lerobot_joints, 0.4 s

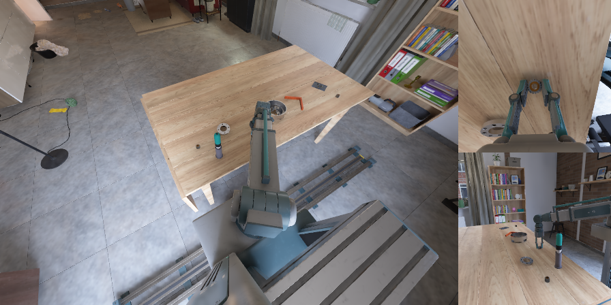R joints 38 80 70 26 4 -82 63, 480 -323 32, 1 7 -100, -98 20 1, 26. Torso joints 630. Base. Camera 14 136 844, 45 -26 -85, -50 -87 0
{"j1.pos": 38.4, "j2.pos": 79.5, "j3.pos": 69.9, "j4.pos": 25.5, "j5.pos": 3.6, "j6.pos": -81.6, "j7.pos": 62.8, "grip.pos": 27, "t1.pos": 630.0, "forward.pos": 0.0, "left.pos": 0.0, "turn_left.pos": 0.0}

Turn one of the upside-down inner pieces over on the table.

{"j1.pos": 45.6, "j2.pos": 78.3, "j3.pos": 92.4, "j4.pos": 48.5, "j5.pos": 20.1, "j6.pos": -92.4, "j7.pos": 54.5, "grip.pos": 15, "t1.pos": 630.0, "forward.pos": 0.0, "left.pos": -0.1, "turn_left.pos": 0.0}
